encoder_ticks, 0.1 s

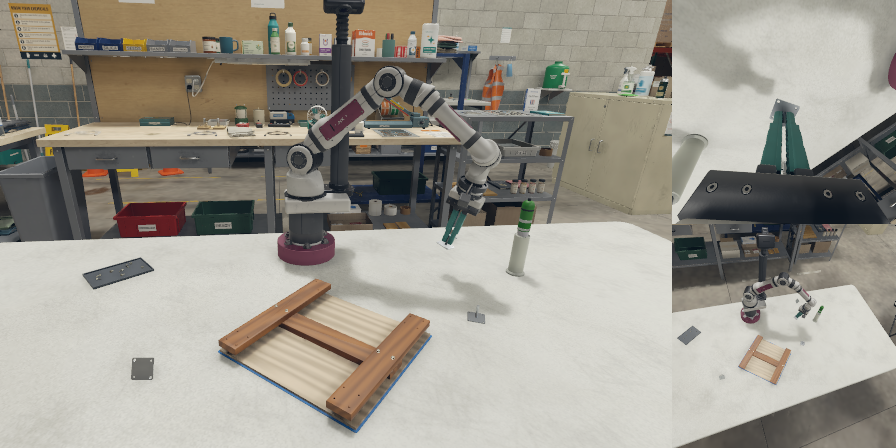R joints -62 43 86 -15 78 -104, 162 367 863, -22 -17 -96, -60 -75 27, 5. Camera 1093 -66 1278, -92 13 -36, 13 99 2
1342,2535,3031,1880,2931,860,5

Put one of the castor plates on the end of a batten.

1416,2497,3090,1876,2921,773,0
